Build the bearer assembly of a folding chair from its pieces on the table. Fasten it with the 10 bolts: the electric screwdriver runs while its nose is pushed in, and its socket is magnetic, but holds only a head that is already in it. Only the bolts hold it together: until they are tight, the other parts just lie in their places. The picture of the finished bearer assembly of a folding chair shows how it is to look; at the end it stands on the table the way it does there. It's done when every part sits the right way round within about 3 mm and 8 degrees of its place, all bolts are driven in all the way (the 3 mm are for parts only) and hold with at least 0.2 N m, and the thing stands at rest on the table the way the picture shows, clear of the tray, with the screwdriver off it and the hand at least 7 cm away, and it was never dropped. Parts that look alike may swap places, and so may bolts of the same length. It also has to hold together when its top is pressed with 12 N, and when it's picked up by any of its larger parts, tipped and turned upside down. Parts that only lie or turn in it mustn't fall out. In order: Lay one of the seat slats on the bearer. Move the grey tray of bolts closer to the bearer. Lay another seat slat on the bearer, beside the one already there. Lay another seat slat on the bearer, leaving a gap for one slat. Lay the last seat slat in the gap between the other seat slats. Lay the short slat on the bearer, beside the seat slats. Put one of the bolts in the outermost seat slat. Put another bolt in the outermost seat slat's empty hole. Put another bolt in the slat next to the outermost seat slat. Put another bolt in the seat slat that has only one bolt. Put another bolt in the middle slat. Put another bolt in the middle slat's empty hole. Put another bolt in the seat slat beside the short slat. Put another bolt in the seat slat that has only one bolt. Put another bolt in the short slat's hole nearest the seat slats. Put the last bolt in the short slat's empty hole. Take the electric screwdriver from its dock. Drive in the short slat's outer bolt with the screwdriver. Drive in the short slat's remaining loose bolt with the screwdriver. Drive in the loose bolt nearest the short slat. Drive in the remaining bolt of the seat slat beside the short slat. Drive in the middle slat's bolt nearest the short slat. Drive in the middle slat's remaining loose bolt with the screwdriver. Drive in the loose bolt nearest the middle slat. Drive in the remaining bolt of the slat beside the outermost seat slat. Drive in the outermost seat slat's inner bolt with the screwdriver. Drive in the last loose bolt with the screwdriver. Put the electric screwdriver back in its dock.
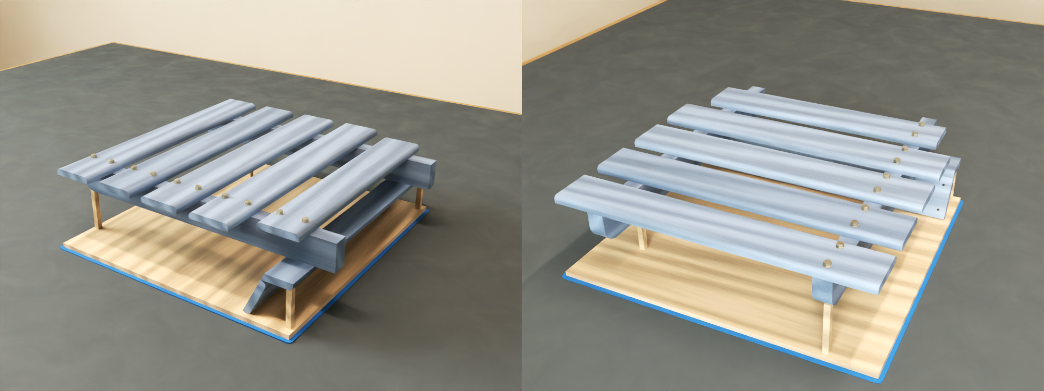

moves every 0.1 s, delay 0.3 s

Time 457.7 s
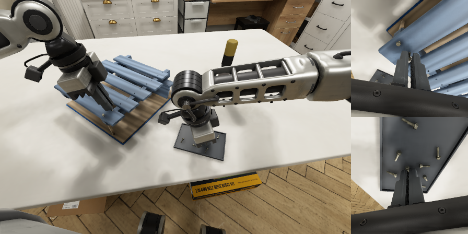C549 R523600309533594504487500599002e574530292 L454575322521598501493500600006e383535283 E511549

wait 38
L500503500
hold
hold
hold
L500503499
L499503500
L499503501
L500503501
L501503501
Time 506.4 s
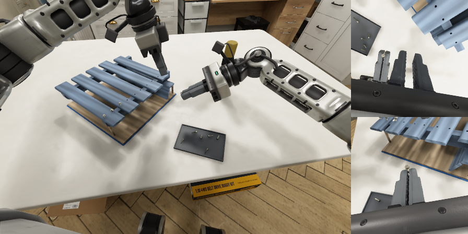C549 R504577336412547495495501600002e591558278 L493564346528596501494500600012e418535311 E511549

L506516493
L501510498500500500500
hold
hold
hold
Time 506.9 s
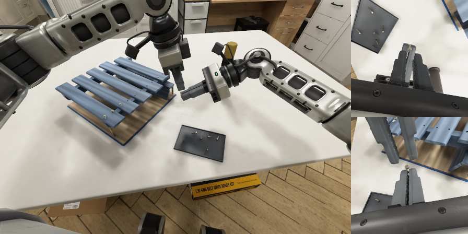C549 R504578336412547495495501600002e591558278 L504570336526597502494500600012e424537313 E511549

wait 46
L500503500
L499509500
L499512500
L500511500
L500507500
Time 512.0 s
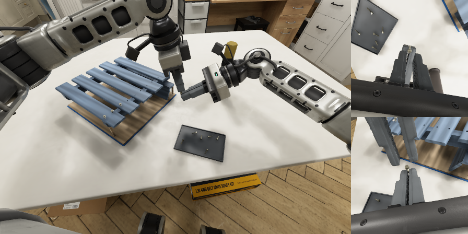C549 R504578336412547495495501600002e591558278 L504572336526597502494500600012e424539313 E511549

L500504500
hold
hold
L500500500500500500488
hold
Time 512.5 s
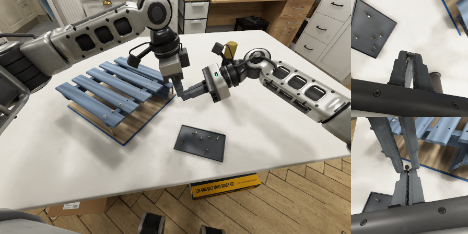C549 R504578336412547495495501600002e591558278 L504575336526597502494500600012e423540313 E511549

hold
R500500499500499500500
hold
hold
hold
hold
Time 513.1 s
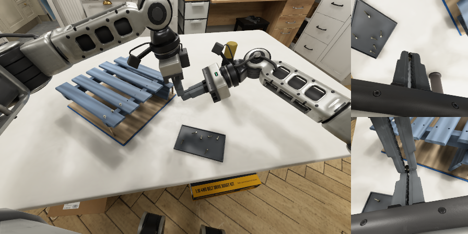C549 R504578336412547495495501600002e591558278 L504575336526597502494500600006e423540313 E511549

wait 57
R500500500500500500515
R500500500500500500506
R501500500500500500493 L499498500
R509500500500501499500 L496492499
R517501501500504498500 L490487498
R517502501500509496500 L475489497
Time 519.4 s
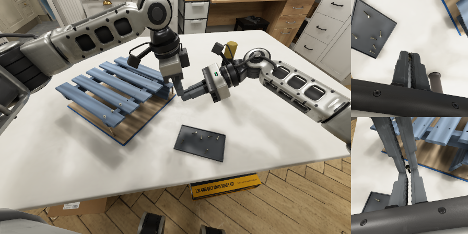C549 R504578336412547495495501600006e591558278 L504575336526597502494500600006e423540313 E511549

R511503501500514493500 L460495496
R505503501499517492503 L453499496
R503503500499518492503 L453499495
R503504499499518492496 L453500495
R503503499498518492500 L453501496
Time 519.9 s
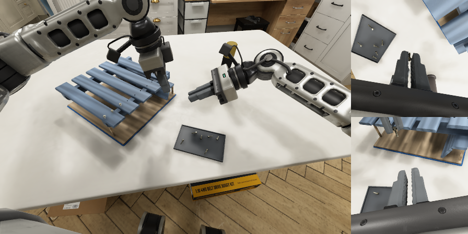C549 R511580337417555511514501599012e600555273 L489571335526596502494500600006e410539308 E511549

R503503499497518493500 L454503498
R503503499496518493500 L458505499
R503504499496517493500 L472511498
R502503499496517493500 L487514499
R502504498495518493500 L496510500
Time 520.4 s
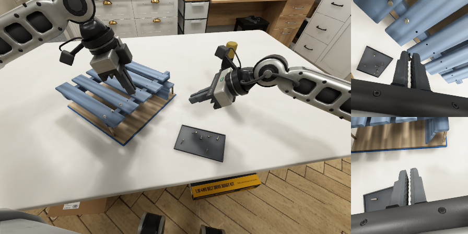C549 R512581336433567533545501589006e605547272 L464572333526596502494500600006e392539294 E511549

R502503498494518493500
R502503498494518494500e491491511
R502503497494518494500 Le500497501
R503504497494518495500 L501500500
R503503497494518495500
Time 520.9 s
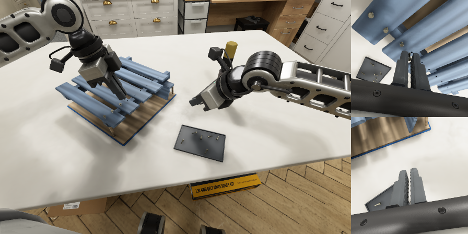C549 R513583335452576543568501573006e603543275 L461575333526597502494500600006e390540291 E511549

R503504496493518495500
R502502496492518496500
R502503495492518497500
R502503495492517497500
R502503495492517497500
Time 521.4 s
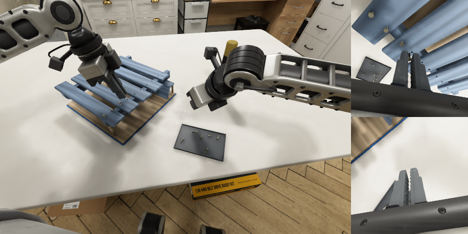C549 R515584333475585546588501547006e596539280 L461575333526597502494500600006e389538291 E511549

R501503495492518497500
R501503495492518498500
R501502495492517499500
R502502495492517500500
R501502495492517500500
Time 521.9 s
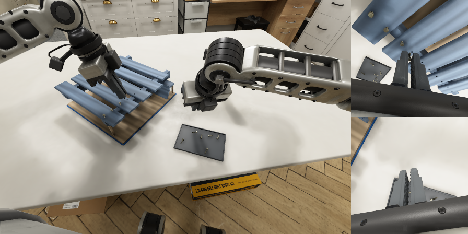C549 R516585331493592538599501515006e588538286 L461575333526597502494500600006e389538291 E511549

R501503494492518500500
R500503494492518501500
R500503494492518501500
R499503494492517502500
R499503494492517503500
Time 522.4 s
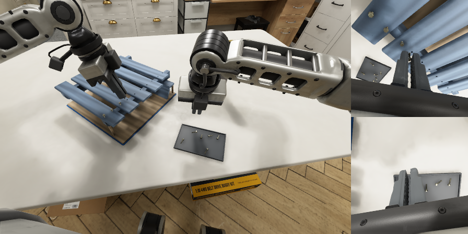C549 R516587328503597524599501483006e582539288 L461575333526597502494500600006e390538291 E511549

R499502495492517503500
R499502495493517503500
R499502494493518504500
R499502494493518505500
R498502495494517505500
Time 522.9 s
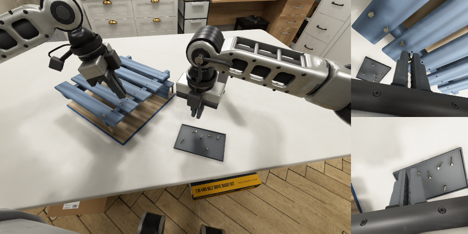C549 R516588325504600508588501452006e579541289 L461575333526597502494500600006e389538291 E511549

R498502495494517505500
R498502495494518506500
R497501495495518506500
R497502495495517506500
R497502495495517507500
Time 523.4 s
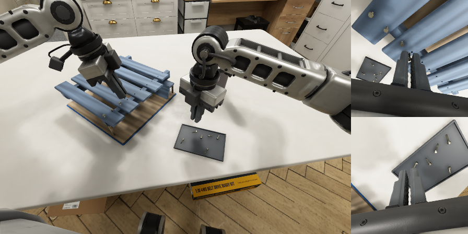C549 R515589322494600496565501424006e580545288 L461575333526596502494500600006e389538291 E511549

R497502495496517507500
R497502496497518507500
R498503497497518508500
R498505497497517508500
R497506497498516507500
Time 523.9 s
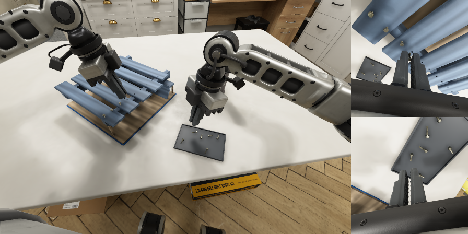C549 R513590319481598492541500409006e583549286 L461575333526596502494500600006e389538291 E511549

R497508498499512506500
R498509499499508504500
R500506499499504502500
hold
R500500500
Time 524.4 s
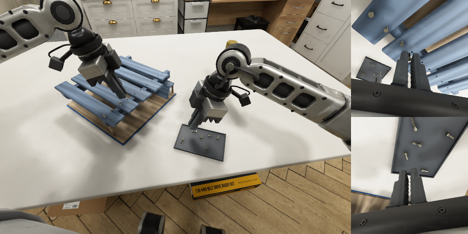C549 R512593318467594495514500401006e588555281 L461575333526596502494500600006e389538291 E511549

hold
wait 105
R500504500 L500503502
R501509501 L502506504
R502512501 L503508503
R502511501 L502506501
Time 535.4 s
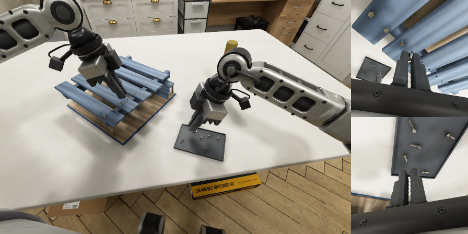C549 R512594318466594495512500401006e589556280 L461575333526597502494500600006e389538291 E511549

R501510500 L500504500
R500508500
R500505500
hold
hold
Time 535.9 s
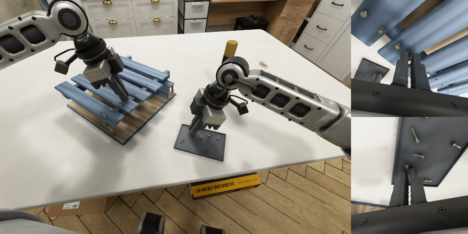C549 R512600318466594495512500401006e589559279 L462578334526596502494500600006e390539292 E511549

R500500500500500500497
hold
hold
hold
R500500500500500500497
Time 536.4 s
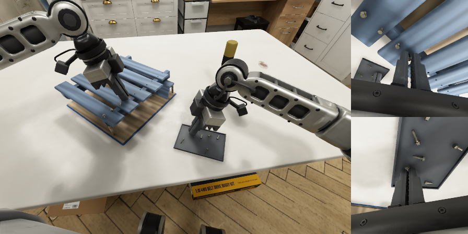C549 R512600318466594495512500401002e589559279 L462578334526596502494500600006e390539292 E511549

hold
hold
hold
hold
hold
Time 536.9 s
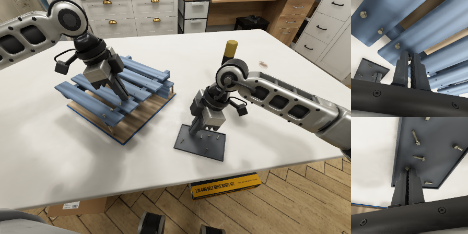C549 R512600318466594495512500401002e589559279 L462578334526596502494500600006e390539292 E511549

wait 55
R500496500501498499500 L500501500
R500489500501495498500 L500503500
R500487501501490495500 L500504500
R501489503501486493500 L499502500500500500514
R502492503502484493500 L499501500500500500506
R502493503503483493500 L500500500
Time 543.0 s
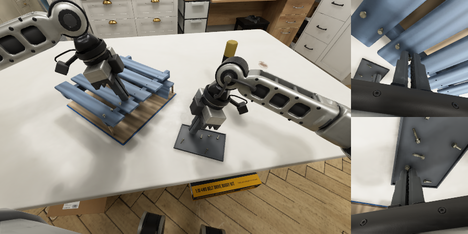C549 R513598318467594495516500401002e589557280 L462578334526596502494500600006e390539292 E511549

R501495503503482492500
R501496504504482492500
R501496505504483493500
R501496505505483494500
R501497505505483494500 L500494500
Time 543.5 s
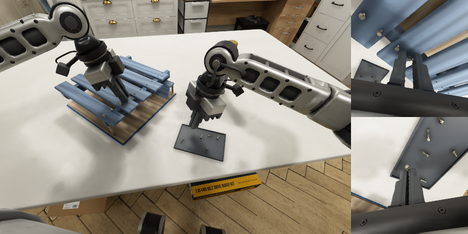C549 R513594320484598492547500412002e582550286 L462579334526597502494500600012e390540292 E511549

R501497504506483494500 L500486500
R501496505506483494500 L500482500
R501496505506483495500 L499484499
R501497505506483495500 L499489500
R500497506507482496500 L500495500
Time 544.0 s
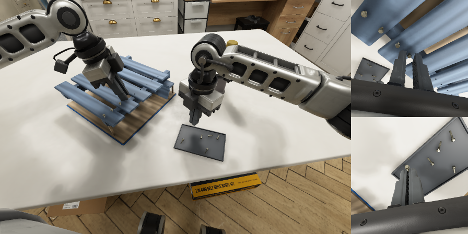C549 R514592322496600497570501428002e578546289 L462576334526596502494500600012e390539292 E511549

R500497506507482496500
R500497506507483497500
R499498505508483497500
R499498505508483497500
R499497505508483498500
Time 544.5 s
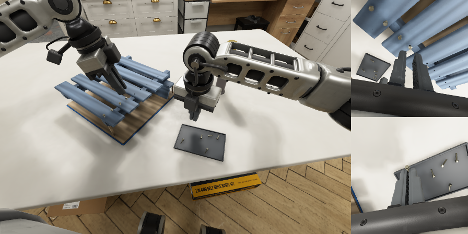C549 R514591325504599509589501455002e577542290 L461571334526596502494500600012e391537293 E511549

R499497506508483499500
R498497506508483499500
R497496506508483500500
R498496506508482500500
R498497505508482501500
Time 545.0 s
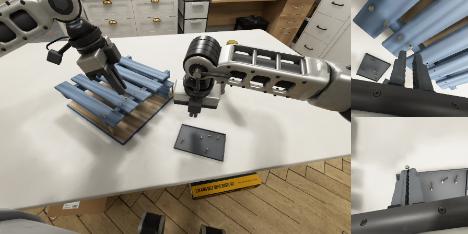C549 R513589328502596527599501488002e580539289 L461571334526596502494500600012e391537293 E511549

R497497505508483501500
R496497505508483502500
R497497505507483502500
R497497504507483503500
R497497504507483503500
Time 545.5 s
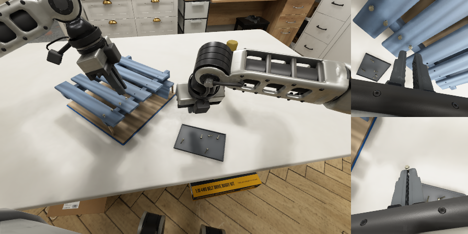C549 R512587331492592539598501517002e585539287 L461571334526596502494500600012e391537293 E511549

R497496504508483504500
R496496504507482504500
R496496503507482505500e514500491
R496496503506483505500
R496496503506483506500
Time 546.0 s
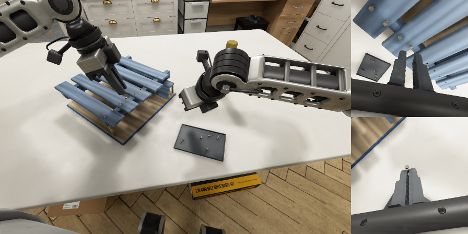C549 R511585333474585546588501547002e592540283 L461571334526596502494500600012e391537293 E511549

R496496503506483506500
R497496503505483506500
R496496502505482506500
R496496502505482507500
R496496502504483507500 L502494500
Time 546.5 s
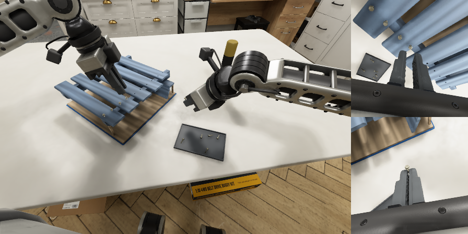C549 R508583335450575543566501575002e600542277 L461571334526596502494500600012e391537293 E511549

R496495502504483507500 L506485501
R496496501504482508500 L519484502
R497496500503482508500 L535490502e523496522
R497496499502482508500 L545495502500500499500
R497496499502482508500 L548497503
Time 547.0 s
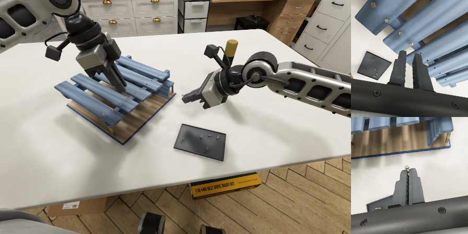C549 R506580336429564529539501592002e601546275 L463567334526596502494500600012e394536296 E511549

R498496500502483508500 L549498503500500499500
R498496500501483507500 L550497502500500498500
R498497500500486506500 L548500502
R498498499500489504500 L544505503
R499499500501494503500 L532511502500500499500
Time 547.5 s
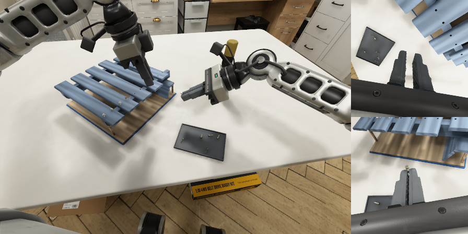C549 R505578336416553509511501599002e597553276 L485564335527596501494500600012e408536307 E511549

R500499500500498501500 L515515500
L503513499
hold
L500501500
hold
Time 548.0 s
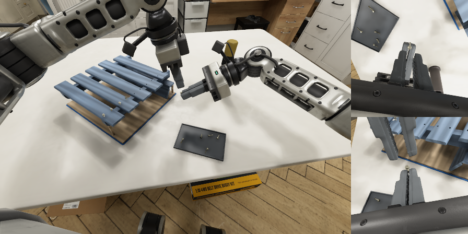C549 R504577336412547495495501600002e592556279 L504568336529596501494501600012e423537313 E511549

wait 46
L500501500
L500506500
L500510499
L500510500
L500507501
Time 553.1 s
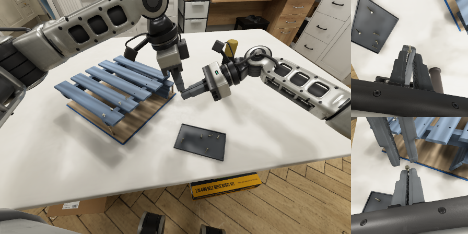C549 R505577336412547495495501600002e592556279 L504570336529596501494500600012e423538313 E511549

L500504501
hold
L500500500500500500488
hold
hold
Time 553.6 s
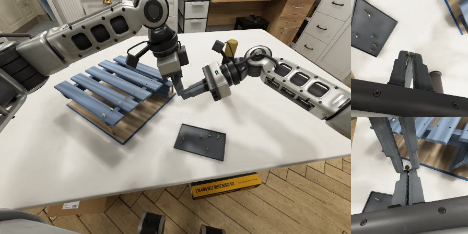C549 R505577336412547495495501600002e592556279 L504574336529596501494500600012e422540312 E511549

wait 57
R500500499500499500515
R500500499500499500506
R501500500500500500493 L500499500
R510500501500500499496 L495492500
R518502500501498498500 L487485501
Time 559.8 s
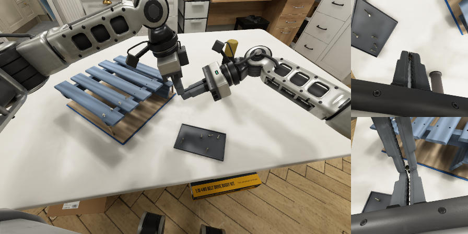C549 R504577336412547494494501600017e592556279 L504574336529596501494501600006e422540312 E511549

R518503497501494493500 L471488502
R513505492501490488500 L456495504
R508505491502488486500 L447499506
R506507490503488486500 L445501506
R505506490504488486500 L447502506
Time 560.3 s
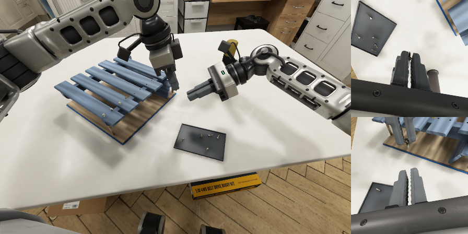C549 R511578335416553490489501599007e593552279 L495569337529596502494500600006e413539309 E511549

R504506491504488486500 L453503505
R504506492505488486500 L468509504
R505506492505488487500 L484514503e488500490
R504505492506488487500 L494512501
R504505492506488487500
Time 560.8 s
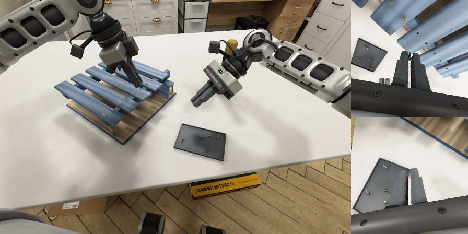C549 R513581330434572478469501595007e590546283 L470570340530596501494500600006e398539300 E511549

R504504492507488488500
R505505493508488488500
R505505493508488488500
R504505494508488488500
R504505494509488489500
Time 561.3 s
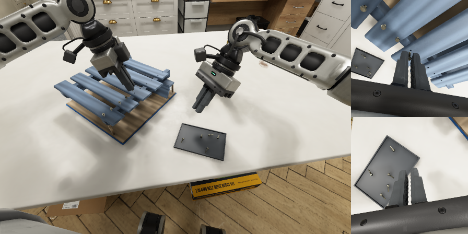C549 R516584326461589476447500585007e586539286 L466573341529596501494500600006e395539297 E511549

R504503495510488490500
R504503495510488490500
R503503495510488490500
R503504494511488491500
R504504494511488491500
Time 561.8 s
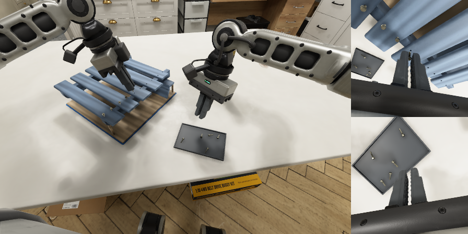C549 R518586322485598485430500571007e584534288 L466573341529596501494501600006e395539297 E511549

R504504495512488492500
R503503495512488492500
R503503495512489493500
R502503496512489494500
R502504497512488494500
